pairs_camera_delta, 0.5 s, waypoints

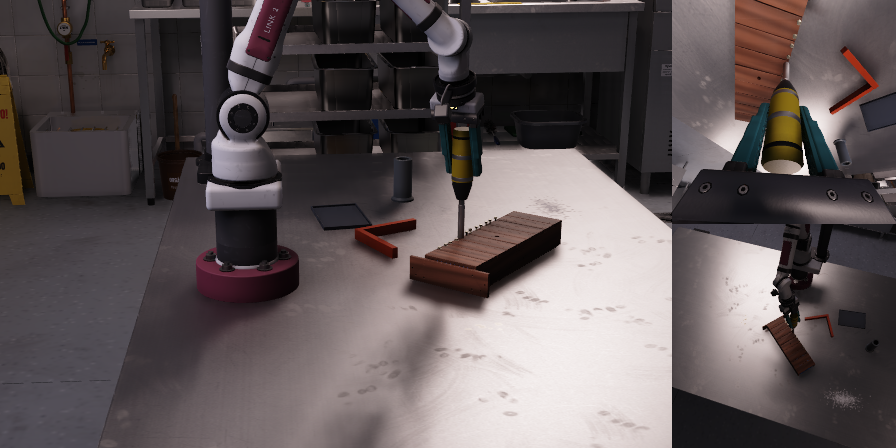R 218 -97 1783, 16 81 57, -89 -13 43, 37. Camera 621, -1 -95 -30

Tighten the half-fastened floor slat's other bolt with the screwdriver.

position x=+0 y=+3 z=+1 rotation rx=-0.1 ry=+0.1 rz=-0.1 grip=-10
